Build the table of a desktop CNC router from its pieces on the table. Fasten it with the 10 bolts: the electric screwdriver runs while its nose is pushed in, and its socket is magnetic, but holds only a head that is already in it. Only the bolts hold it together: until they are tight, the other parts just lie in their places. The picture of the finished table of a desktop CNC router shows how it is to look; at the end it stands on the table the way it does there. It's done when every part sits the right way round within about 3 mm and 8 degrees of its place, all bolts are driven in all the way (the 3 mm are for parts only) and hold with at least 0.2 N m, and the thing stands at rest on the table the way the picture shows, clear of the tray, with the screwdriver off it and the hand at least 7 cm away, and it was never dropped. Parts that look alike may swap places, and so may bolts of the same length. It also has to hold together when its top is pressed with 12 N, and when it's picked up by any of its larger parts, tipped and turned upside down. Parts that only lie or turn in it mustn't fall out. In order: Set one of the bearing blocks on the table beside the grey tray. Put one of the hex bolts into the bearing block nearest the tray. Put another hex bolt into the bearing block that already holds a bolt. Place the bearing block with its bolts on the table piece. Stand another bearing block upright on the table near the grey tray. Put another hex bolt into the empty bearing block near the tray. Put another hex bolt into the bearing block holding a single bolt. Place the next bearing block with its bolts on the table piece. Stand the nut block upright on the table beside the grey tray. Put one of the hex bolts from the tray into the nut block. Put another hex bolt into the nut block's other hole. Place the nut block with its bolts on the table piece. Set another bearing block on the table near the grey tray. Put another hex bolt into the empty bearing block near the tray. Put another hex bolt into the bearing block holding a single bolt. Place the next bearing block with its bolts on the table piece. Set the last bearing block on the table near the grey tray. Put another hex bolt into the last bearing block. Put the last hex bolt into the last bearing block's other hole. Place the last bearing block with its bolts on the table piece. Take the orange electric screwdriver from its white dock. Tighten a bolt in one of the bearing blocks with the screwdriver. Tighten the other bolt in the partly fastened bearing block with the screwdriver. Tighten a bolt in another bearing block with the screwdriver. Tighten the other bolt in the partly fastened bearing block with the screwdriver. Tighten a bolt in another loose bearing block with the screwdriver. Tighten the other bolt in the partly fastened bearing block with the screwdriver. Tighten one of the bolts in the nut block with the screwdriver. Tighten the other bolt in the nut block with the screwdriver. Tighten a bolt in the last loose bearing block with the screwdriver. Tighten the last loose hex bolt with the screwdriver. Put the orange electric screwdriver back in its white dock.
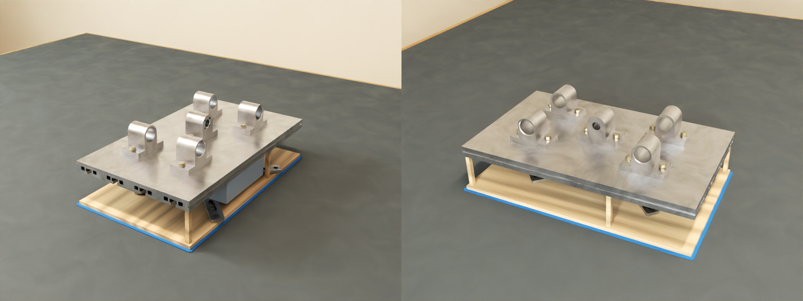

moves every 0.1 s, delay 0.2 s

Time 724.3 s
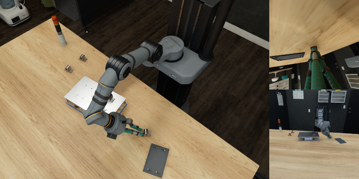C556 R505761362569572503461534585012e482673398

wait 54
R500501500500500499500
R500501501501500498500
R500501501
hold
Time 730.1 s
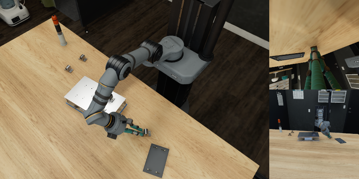C556 R505761362569572503461534585012e482674398

hold
hold
hold
hold
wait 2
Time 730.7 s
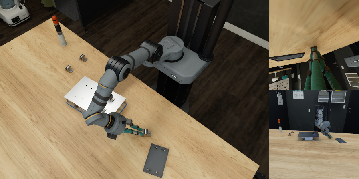C556 R505761362570571504461534586012e482675398

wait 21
R501500500
hold
R501500500500500501500
hold
hold
hold
hold
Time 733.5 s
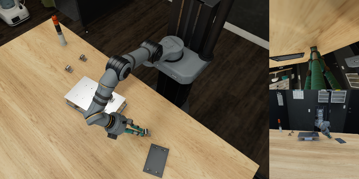C556 R505761362569572504461533586012e482674398

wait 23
R500501500
R500503500
R500505500
R500505500
R500504500
hold
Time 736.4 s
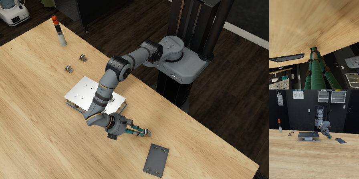C556 R505763362570572504461533586012e482675397

hold
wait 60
R500500500500500500505
R500499500
hold
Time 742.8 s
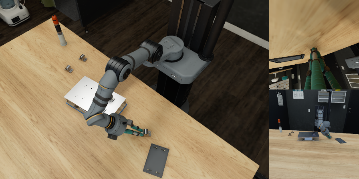C556 R505763362569572504461533586012e482675397

R500500500
R500499500
R499497500
R497494499
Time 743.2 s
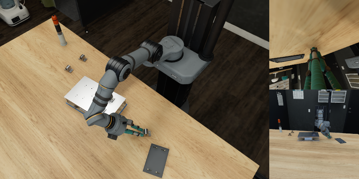C556 R505763362569572504461533586017e482675397

R495489499498498501500
R495486499494492502500
R498488499488483505500
R502491500484477507500
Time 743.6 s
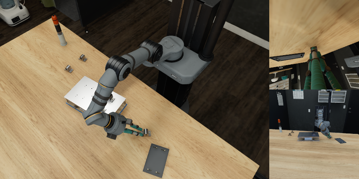C556 R504760362569572504460534585017e482673398

R504493500483473508500
R503493500483472508531
R503493500484472507500
R503494500485472506500
